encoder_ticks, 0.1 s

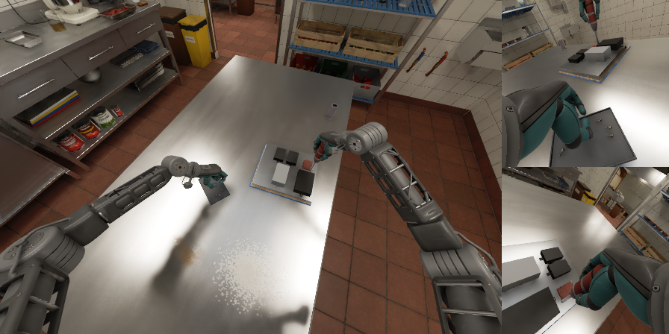R joints 44 44 -37 93 49 -72 18, 633 -282 922, -4 1 -100, 98 20 -3, 27, tips 15 24 124, 24 65 125, 7 66 125, -10 43 55. L joints 55 44 -74 82 96 -47 -26, 557 145 791, -18 -16 -97, -60 80 -2, 1, tips 18 -35 106, 18 -59 108, 6 -43 74, -10 -40 66. Torso joints 326. Base. Head 0 58. Camera 228 0 1475, 52 0 -85, 0 -100 0
2546,2548,1631,3101,2602,1226,2249,27,15,24,124,24,65,125,7,66,125,-10,43,55,2672,2549,1209,2985,3135,1519,1756,1,18,-35,106,18,-59,108,6,-43,74,-10,-40,66,326,0,0,2048,2049,2712

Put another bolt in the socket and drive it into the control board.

2547,2548,1632,3101,2602,1225,2248,12,18,55,113,22,51,121,6,51,119,-10,43,56,2672,2548,1209,2984,3135,1519,1755,1,18,-35,106,18,-59,108,6,-43,74,-10,-40,66,326,0,0,2048,2049,2713
